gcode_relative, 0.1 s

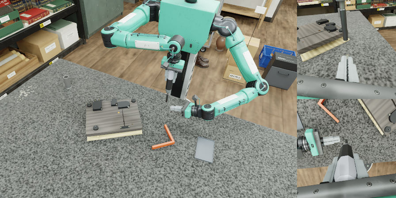R 489 60 1056, 1 0 -100, 9 -100 0, 32. L 494 104 856, -1 -96 -29, -97 8 -25, 2. Base. Camera 1359 272 1751, -67 -25 -69, -40 91 6

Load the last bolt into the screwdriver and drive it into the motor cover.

T1 G91 G1 X0.0 Y0.0 Z0.0 A0.0 B0.0 C0.0 S22.1
T2 G91 G1 X-3.7 Y-5.7 Z1.3 A-1.5 B3.7 C0.6 S0.0
